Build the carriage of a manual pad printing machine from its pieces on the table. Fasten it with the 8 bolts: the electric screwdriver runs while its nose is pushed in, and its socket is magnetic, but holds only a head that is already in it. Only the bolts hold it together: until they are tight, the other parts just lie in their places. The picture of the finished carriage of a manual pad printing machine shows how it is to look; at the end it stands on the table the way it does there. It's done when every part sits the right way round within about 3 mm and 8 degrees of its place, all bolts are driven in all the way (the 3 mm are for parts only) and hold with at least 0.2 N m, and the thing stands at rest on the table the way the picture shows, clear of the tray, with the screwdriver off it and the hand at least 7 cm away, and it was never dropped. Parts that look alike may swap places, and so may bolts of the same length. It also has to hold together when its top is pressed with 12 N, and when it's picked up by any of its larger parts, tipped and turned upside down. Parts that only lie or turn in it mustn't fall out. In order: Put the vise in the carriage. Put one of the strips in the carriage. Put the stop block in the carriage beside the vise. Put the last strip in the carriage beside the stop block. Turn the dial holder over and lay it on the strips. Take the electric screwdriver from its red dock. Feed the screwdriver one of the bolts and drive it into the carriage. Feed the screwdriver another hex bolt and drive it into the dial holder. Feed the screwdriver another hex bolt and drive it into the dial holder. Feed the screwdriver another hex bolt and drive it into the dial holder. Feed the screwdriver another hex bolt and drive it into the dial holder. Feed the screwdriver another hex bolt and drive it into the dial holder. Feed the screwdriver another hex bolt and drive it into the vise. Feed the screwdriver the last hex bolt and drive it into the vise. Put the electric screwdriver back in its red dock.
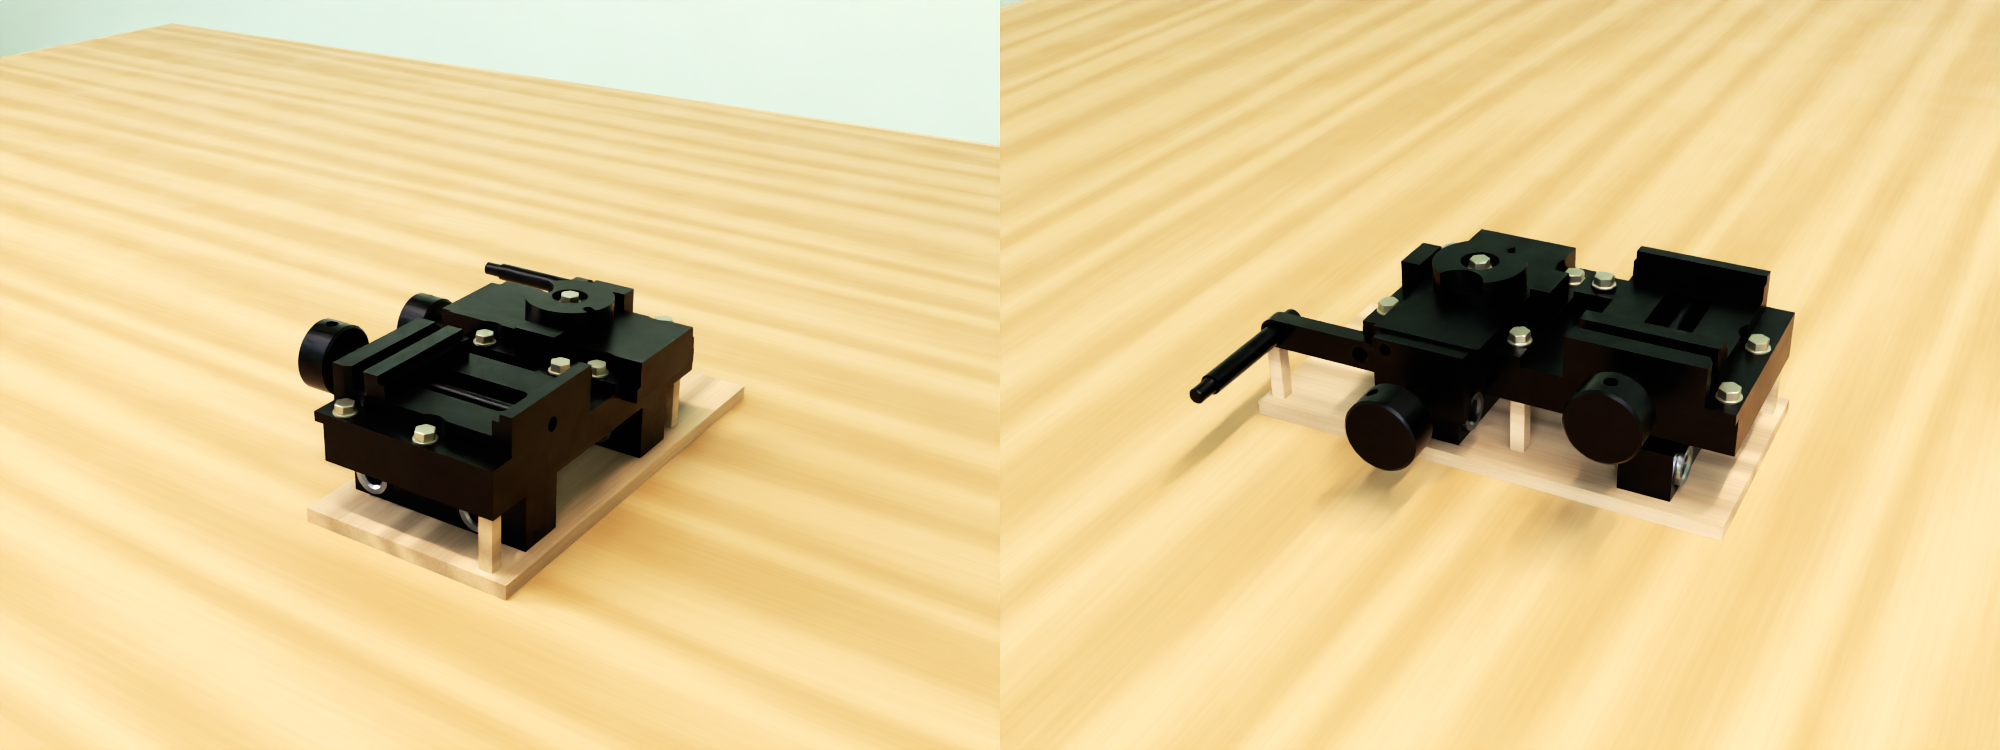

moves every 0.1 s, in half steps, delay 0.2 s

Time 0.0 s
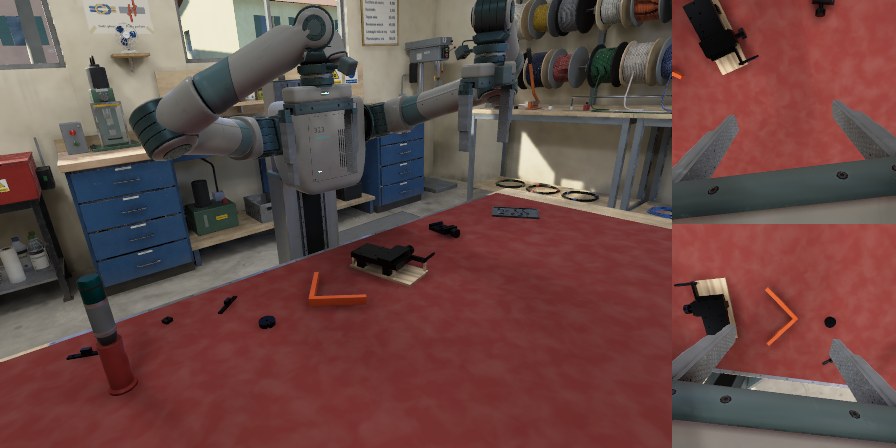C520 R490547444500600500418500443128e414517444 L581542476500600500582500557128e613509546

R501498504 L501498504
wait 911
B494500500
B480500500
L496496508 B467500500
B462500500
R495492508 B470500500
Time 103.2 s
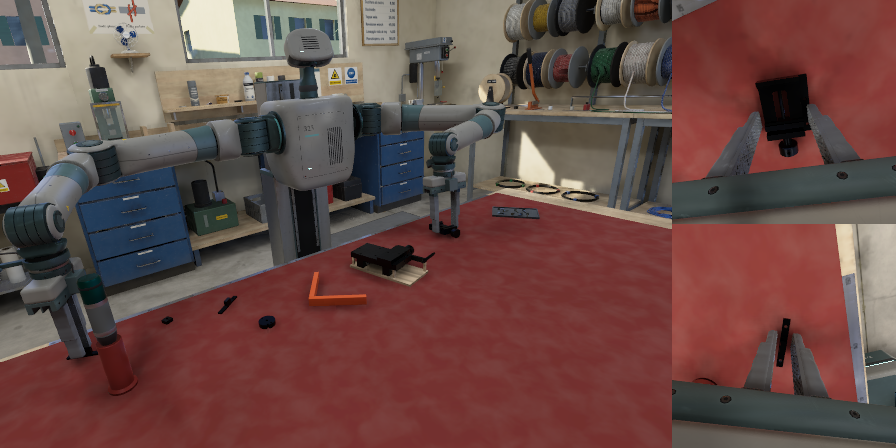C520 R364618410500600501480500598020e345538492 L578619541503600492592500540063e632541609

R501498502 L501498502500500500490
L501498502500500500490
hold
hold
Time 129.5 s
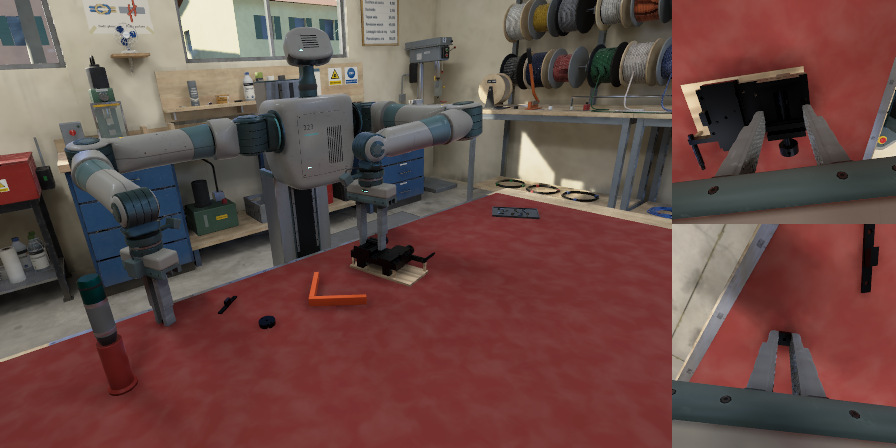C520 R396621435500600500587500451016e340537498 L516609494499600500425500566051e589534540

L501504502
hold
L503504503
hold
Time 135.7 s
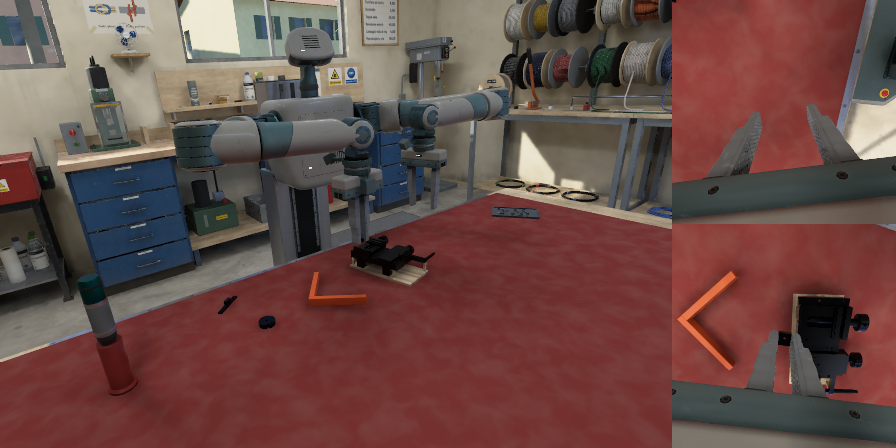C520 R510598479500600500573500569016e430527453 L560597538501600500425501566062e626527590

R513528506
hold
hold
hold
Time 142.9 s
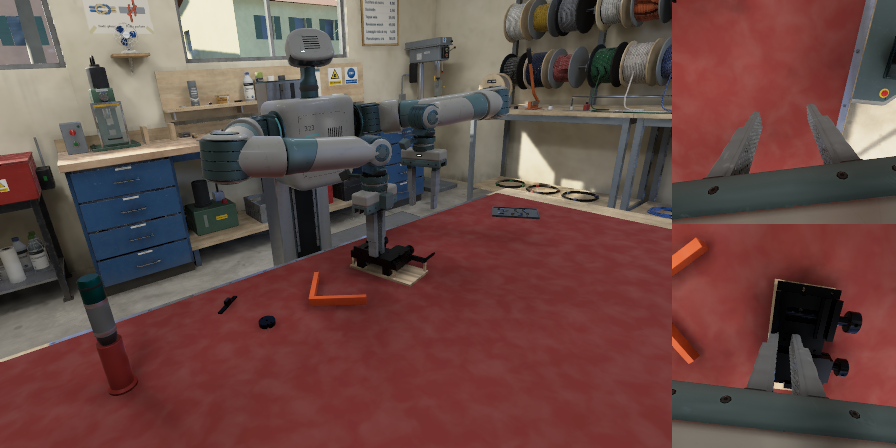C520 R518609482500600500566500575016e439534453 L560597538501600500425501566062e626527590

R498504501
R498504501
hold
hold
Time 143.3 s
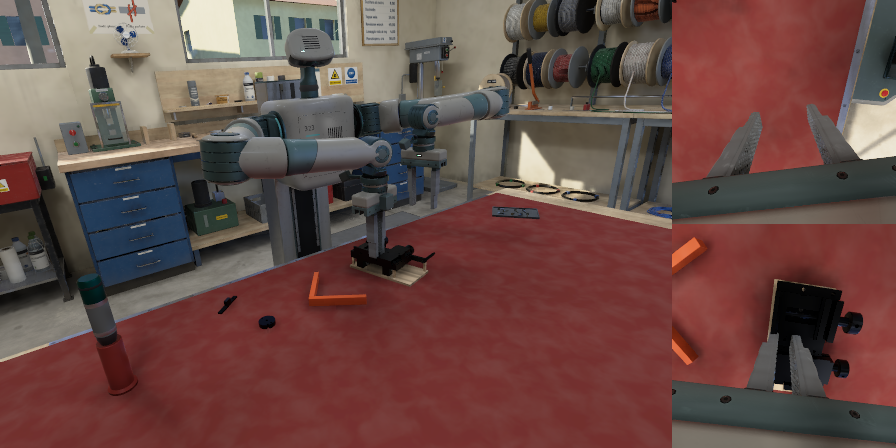C520 R518610482500600500566500575016e439534453 L560597538501600500425501566062e626527590

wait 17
R498500501500500500515
R498500501500500500508
hold
hold
R499492503
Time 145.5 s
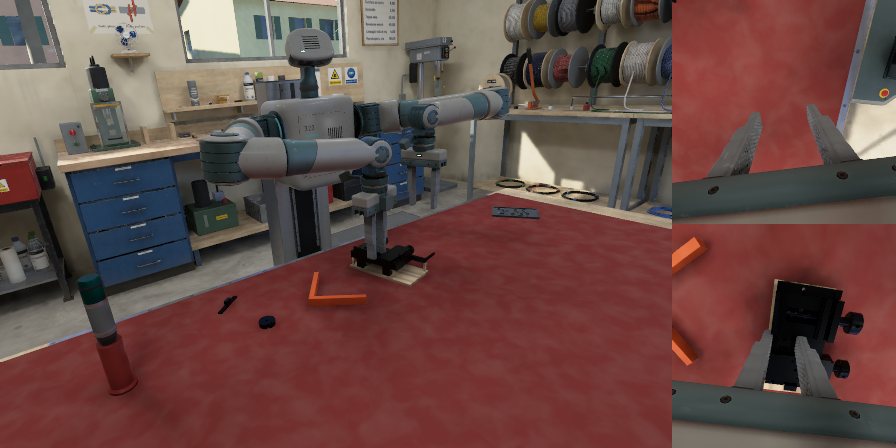C520 R518610482500600500566500575024e439535453 L560597538501600500425501566062e626527590

R499480503
R498456501
R498428501
R478424493500508500504
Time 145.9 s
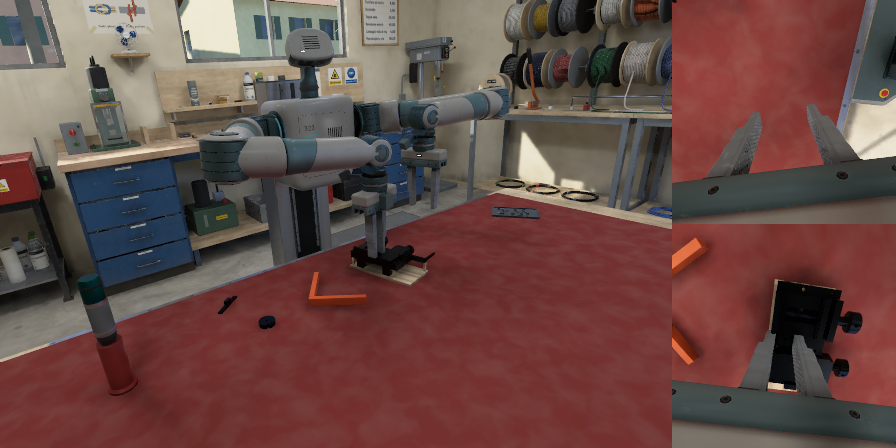C520 R518609482500600500566500575024e439534453 L560597538501600500425501566062e626527590

R443444478500520500500
R409474465500530500500
R386490456500536500500e375496500
R379498454500540500500
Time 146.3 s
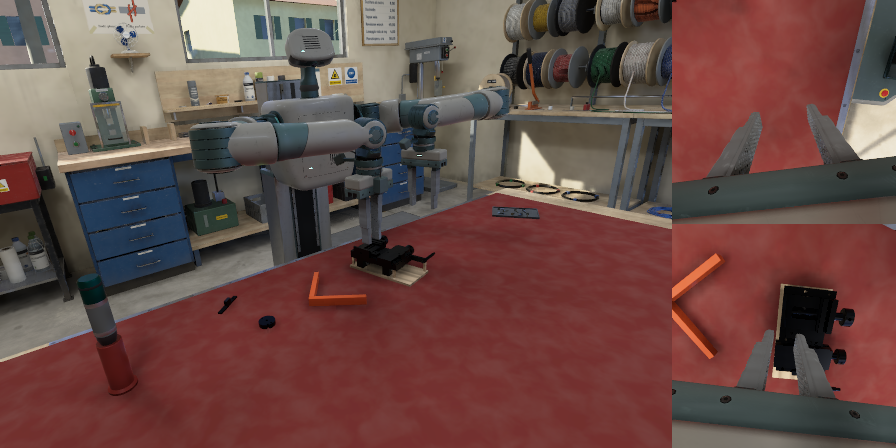C520 R513598480500600500571500571028e435528453 L560597538500600500425501566062e626527590

R380498456500540500500
R383498457500540500500
R383498457501540502500
R381500458501540502505e376506532
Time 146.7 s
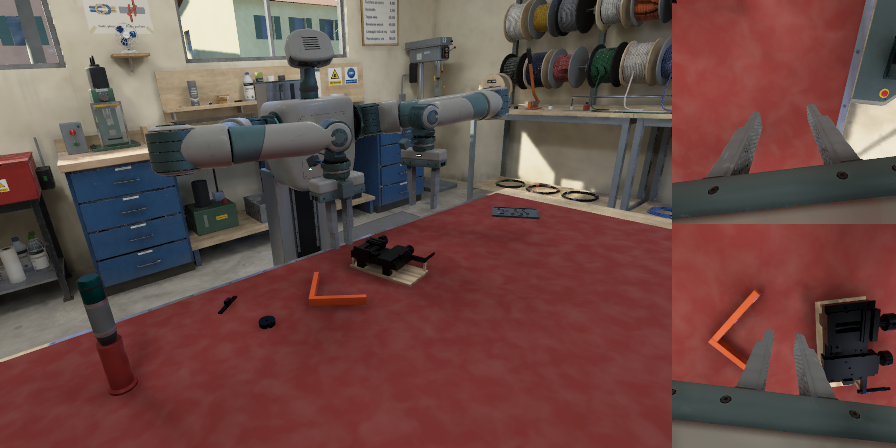C520 R494598472501600500585499553028e413528454 L560597538501600500425501566062e626527590

R381498458501540502500
R383498457500540500500
R382498455500540500500
R382498455501540502500
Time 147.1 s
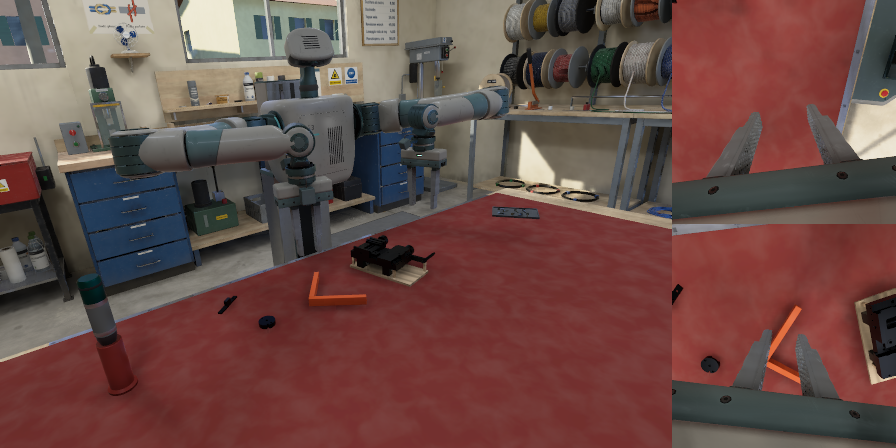C520 R476598466501600500594499535033e391530459 L560597538500600500425500566062e626526590

R380496456499540503500
R380496456499540503500
R380498456498540501500
R383500457500540500505
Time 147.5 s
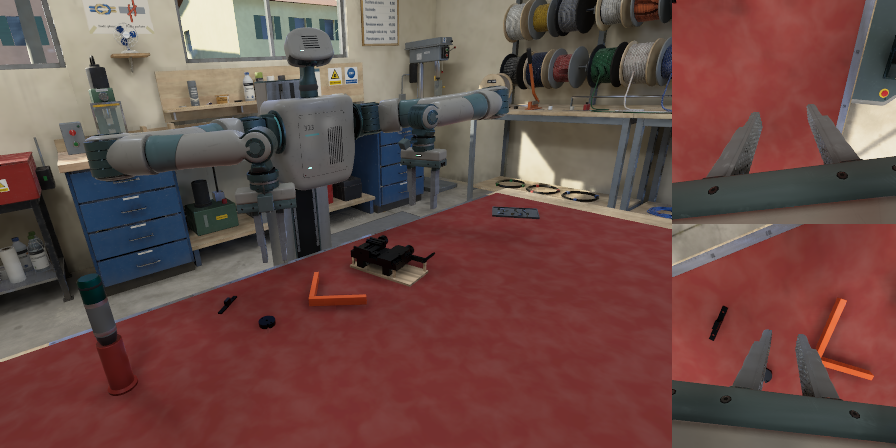C520 R454598457501600500600499509033e372532469 L560597538501600500425501566062e626527590

R383504457501540502500
R397518463501534502500
R417542470499528503500
R445554482498518501500
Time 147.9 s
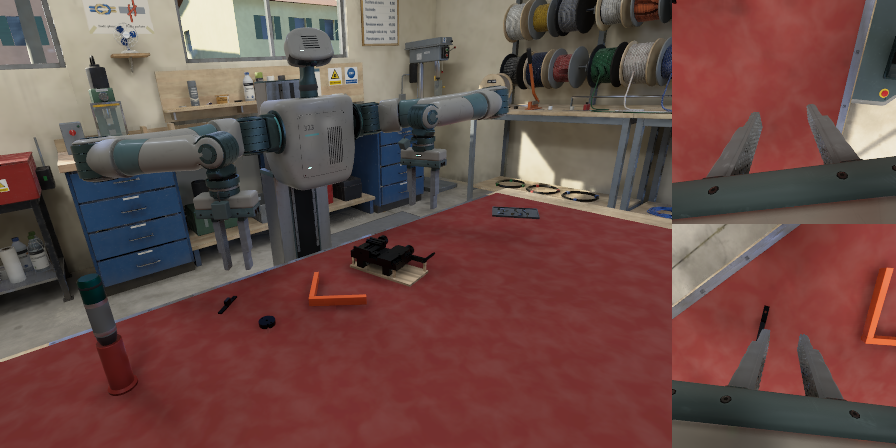C520 R434598450501600500599499486038e356534480 L559597538501600500425501566062e626527590

R469552492
R489538498498504501503
hold
hold
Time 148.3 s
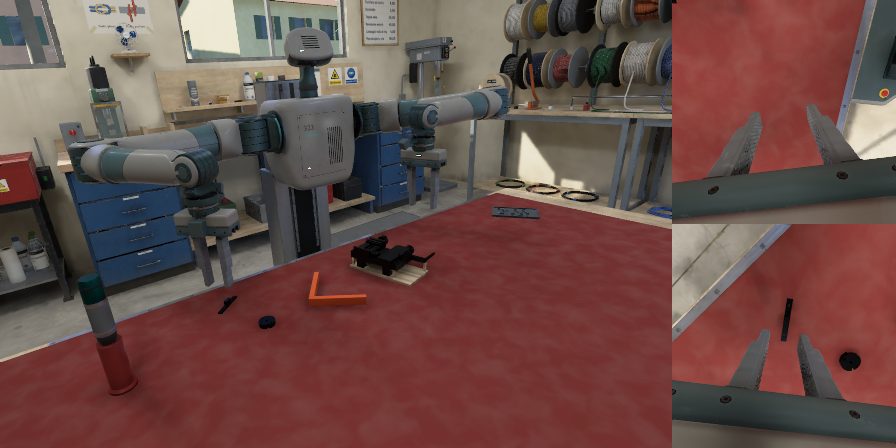C520 R425607447501600500597499476038e350536487 L560597538501600500425501566062e626527590

R501500502500500500495
hold
hold
hold
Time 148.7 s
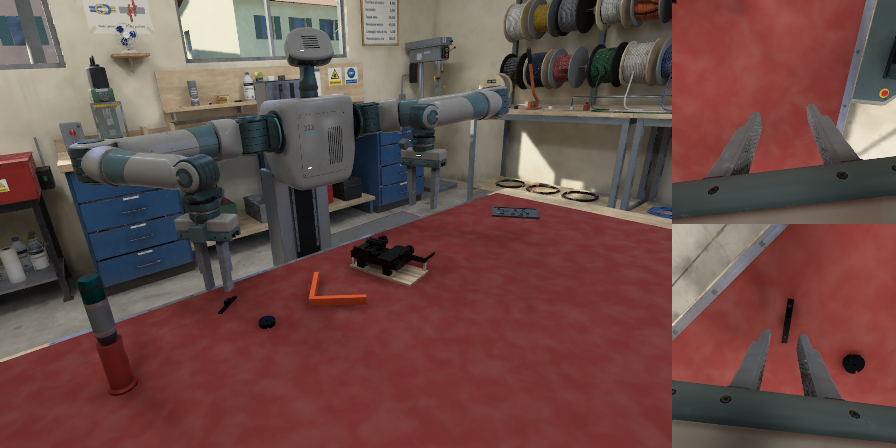C520 R425608447500600500597500476036e349537487 L560597538501600500425501566062e626527590

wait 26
R501500504498500501492
R503508503
R504522505500500500491
R506536504500498500500
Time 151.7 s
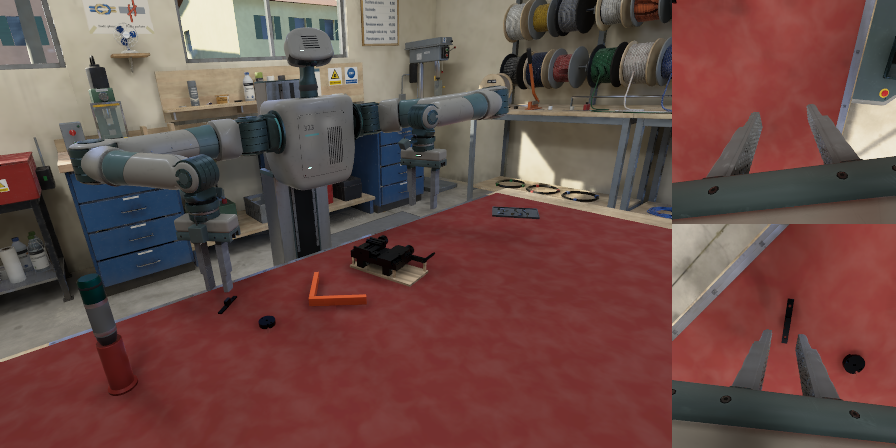C520 R425609447500600500597500476028e350537487 L560597538501600500425501566062e626527590

R506546504
R503542503
R503530503
R501516502
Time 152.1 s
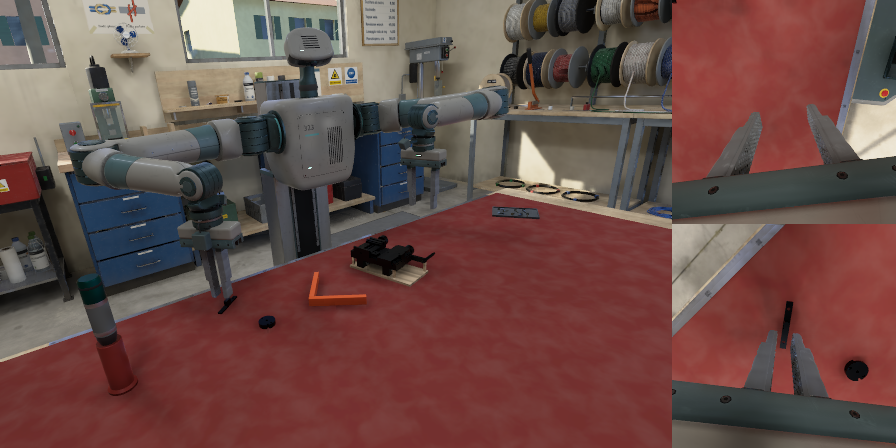C520 R426614447500600500597500476019e350538486 L560597538501600500425501566062e626527590

R501506502
hold
hold
R501498502500500500481
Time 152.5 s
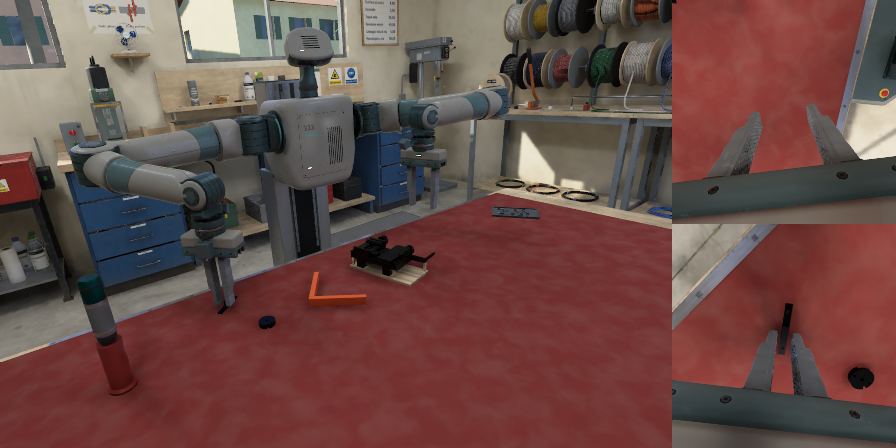C520 R426618447500600500597500476019e351538486 L560597538501600500425501566062e626527590

hold
hold
hold
hold
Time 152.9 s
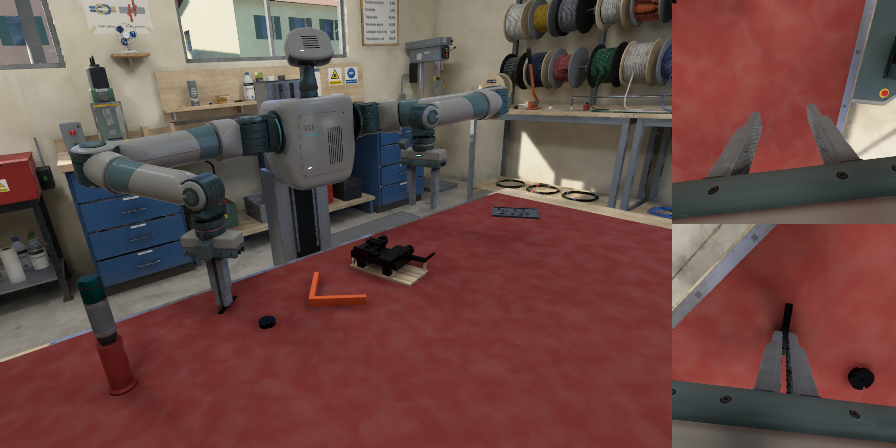C520 R426618447500600500597500476007e351538485 L560597538501600500425501566062e626527590

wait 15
R499496503
R501486502
R501472502
R506444504500496500500
R513416508500490500500
R536402517500474500500
R561406527500454500500e538476463
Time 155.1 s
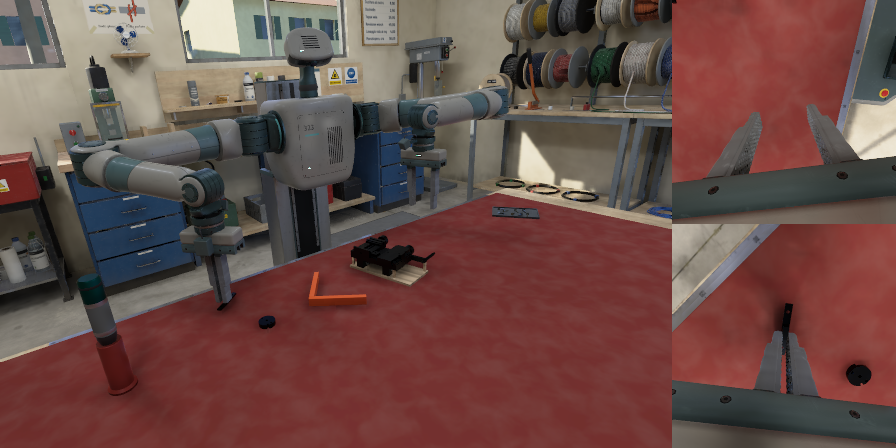C520 R426615447500600500597500477007e350538486 L560597538501600500425501566062e626527590

R586430537501434502500
R605456545501420502500e575474437
R615480548500412500500
R618490551500408500500
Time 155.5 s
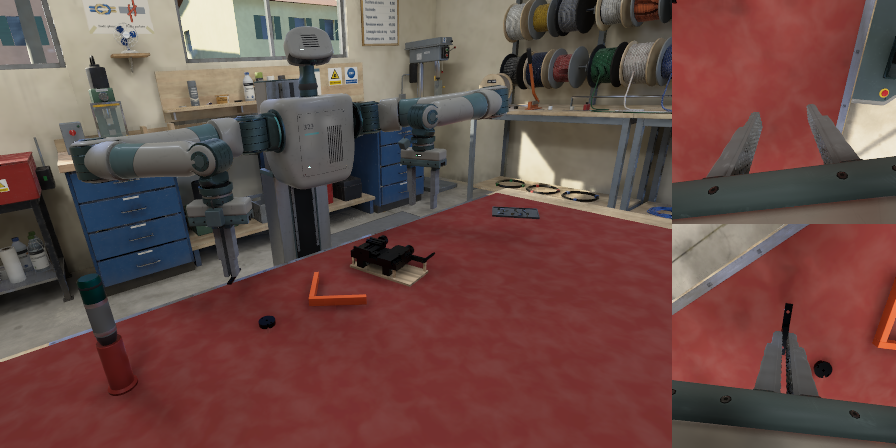C520 R434600450500600499600500499007e355535481 L560597538501600500425501566062e627526590

R619496553500408500500e602484434
R619498553502408499500
R619498553502408499500
R621496552501408497500
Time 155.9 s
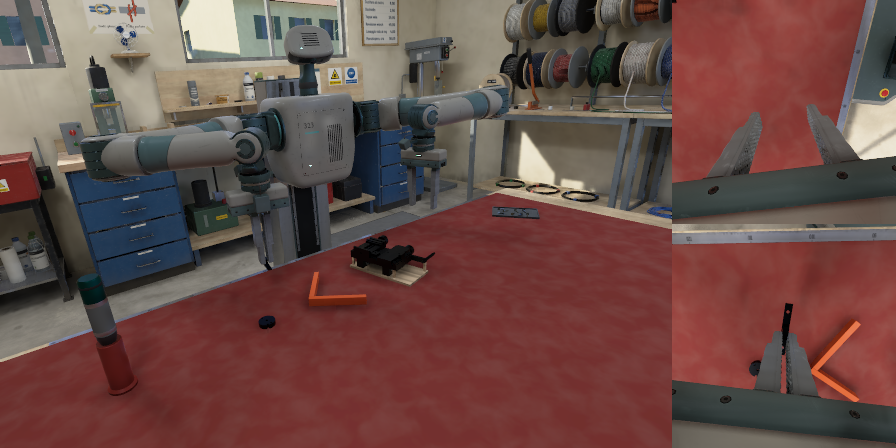C520 R454598458500600499587501549007e370532470 L560597538501600500425501566062e626526589

R622496554499406498500e625488451
R622496554499406498500
R621496552500408500500
R621496552502408499500
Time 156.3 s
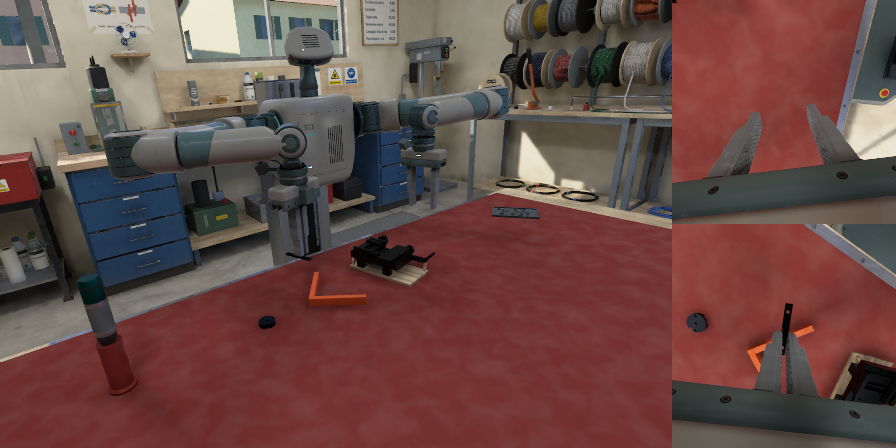C520 R474598466500600500550500587007e389530460 L560597538501600500425501566062e626526590

R621498552502408499500
R619500553501408497500e637498485
R621500552499406498500
R620500550499408498500
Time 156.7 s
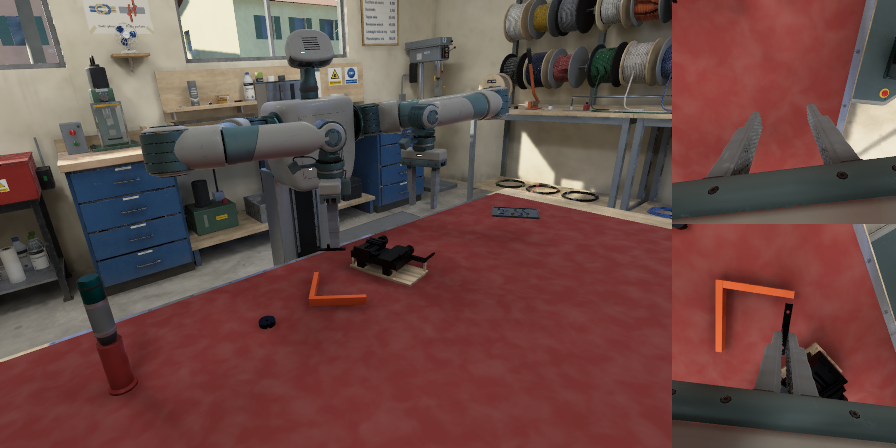C520 R494597474500600500498500600007e412529454 L560597538501600500425501566062e626527590

R616504550499410498500
R607506544499418498500
R579514535499438498500
R548522521499462498500
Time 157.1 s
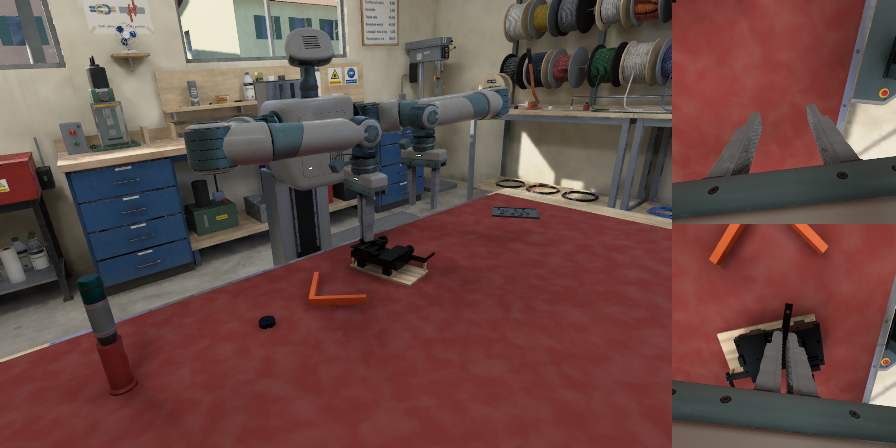C520 R514598482499600500447499585007e435529453 L560597538501600500425501566062e626527590

R519522510
hold
R501504502502498499500
hold
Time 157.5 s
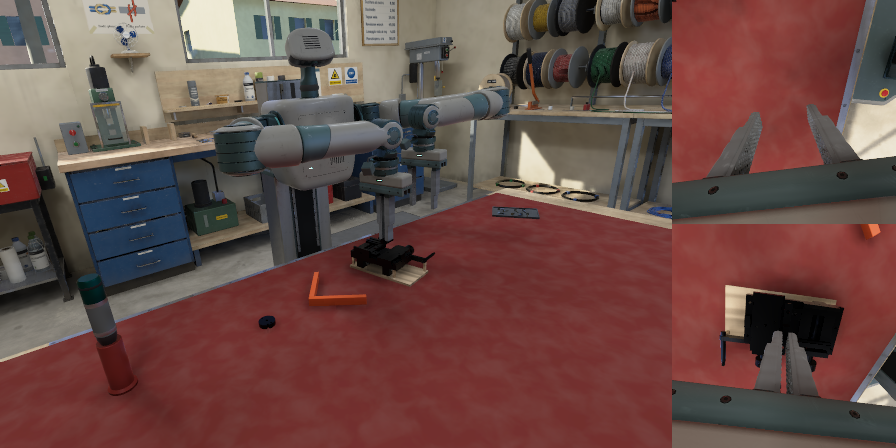C520 R525601486500600500426500567007e447531454 L560597538501600500425501566062e626527590

R498498501500500500500
R498498501
hold
hold
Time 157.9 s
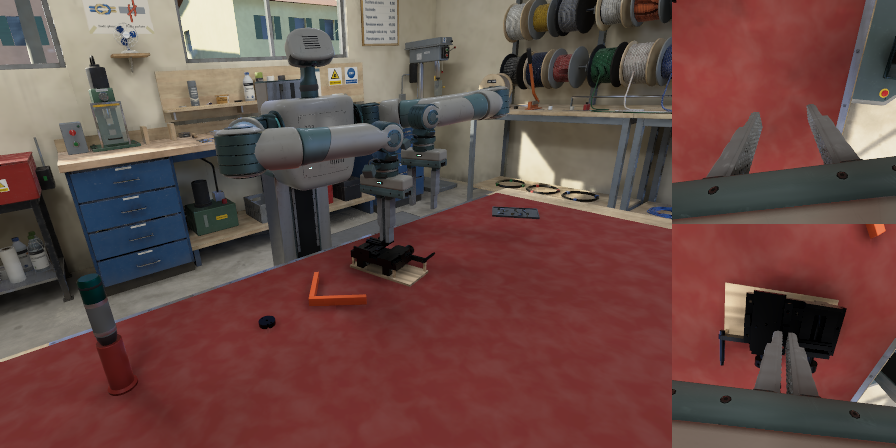C520 R525602487500600501425499566007e447532454 L560597538501600500425501566062e626526590

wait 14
R498502501
R496508501
R494514500e497504499
R494516500
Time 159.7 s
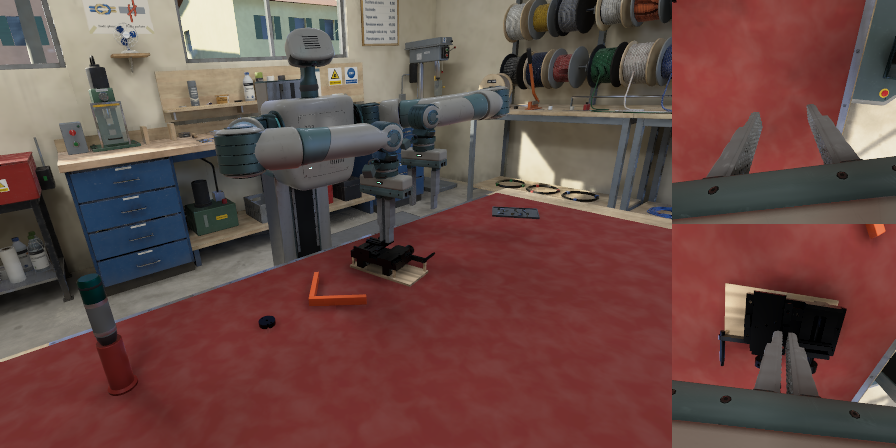C520 R525602486500600500425500566007e447532454 L560597538501600500425501566062e626527590

R496512499
R500508500
R502504499
R502500499
